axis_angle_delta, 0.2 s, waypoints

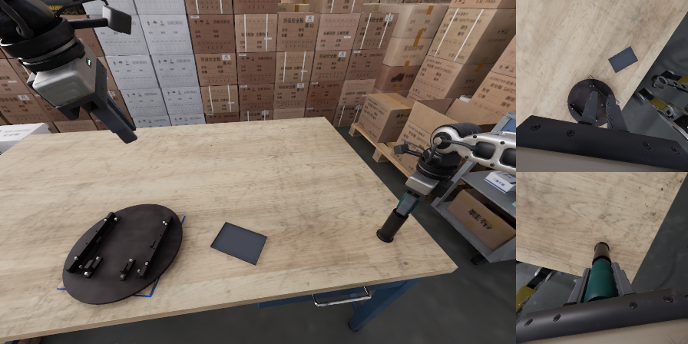R 555 -310 146, 0 0 -100, 75 -66 0, 36. L 384 293 401, 29 -10 -95, -79 -59 -17, 17. Base. Head 11 40. Camera 124 16 568, 75 15 -64, 19 -98 0

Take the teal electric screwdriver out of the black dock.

right position: 0.0 0.1 0.6; rotation: 0.47 0.88 0.09 0.4; gripper: 2.6
left position: 0.0 0.0 0.0
base: 0.0 0.0 0.0
